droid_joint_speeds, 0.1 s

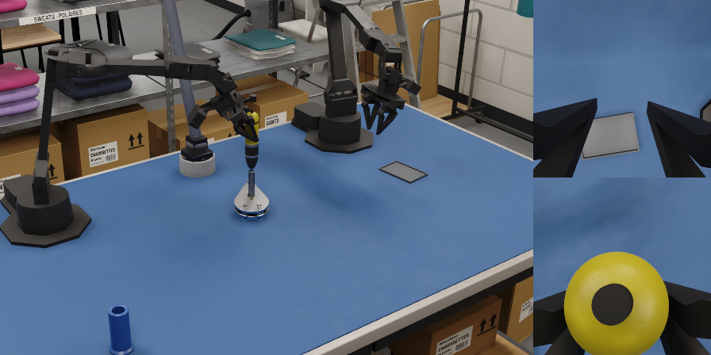R joints 66 11 84 -1 55 1, 274 1 205, 21 45 -87, 91 -42 0, 34. L joints 12 -18 124 11 72 -88, 306 382 147, 0 -18 -98, -99 11 -2, 40. Camera 1790 -1032 1016, -73 52 -45, 58 82 1

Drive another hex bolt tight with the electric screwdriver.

[0.18, 0.00, -0.18, -0.01, 0.16, 0.00, 0.57, 0.00, 0.00, 0.00, 0.00, 0.00, 0.00, 0.39]
